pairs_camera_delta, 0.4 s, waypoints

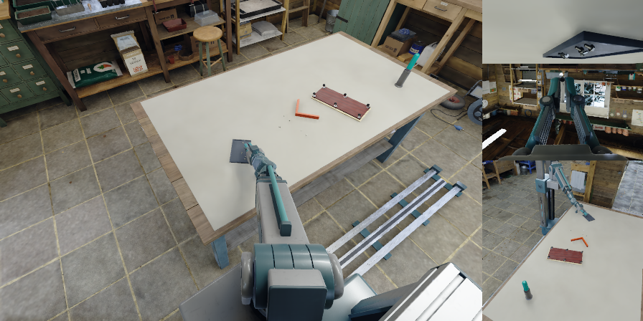R 35 -67 1116, -27 -46 85, -95 27 -15, 6. Base. Camera 902, 0 -61 -79

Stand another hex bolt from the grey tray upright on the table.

position x=+70 y=-53 z=+16 rotation rx=-12.1 ry=+2.9 rz=-23.3 grip=-6 | base forward=+0 left=+0 turn_left=+0.0
